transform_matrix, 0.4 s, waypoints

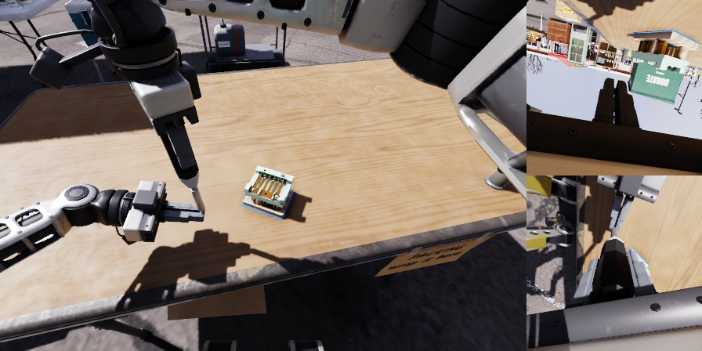R 364 121 274, -1 0 -100, 83 55 -1, 34. L 361 132 101, 5 -97 -25, 100 6 0, 4. Base. Head 0 49. Camera 118 0 500, 66 0 -75, 0 -100 0
right matrix: -0.554 0.832 -0.006 0.364 0.832 0.554 -0.005 0.121 -0.001 -0.008 -1.000 0.274; gripper: 0.034
left matrix: -0.013 0.998 0.055 0.361 0.246 0.056 -0.968 0.132 -0.969 0.001 -0.247 0.101; gripper: 0.004
base: 0.000 0.000 0.000
head: -0.003 0.855

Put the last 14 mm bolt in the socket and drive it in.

right matrix: -0.554 0.832 -0.004 0.364 0.832 0.554 -0.006 0.121 -0.003 -0.006 -1.000 0.270; gripper: 0.000
left matrix: -0.011 0.998 0.054 0.361 0.240 0.055 -0.969 0.132 -0.971 0.002 -0.240 0.103; gripper: 0.000
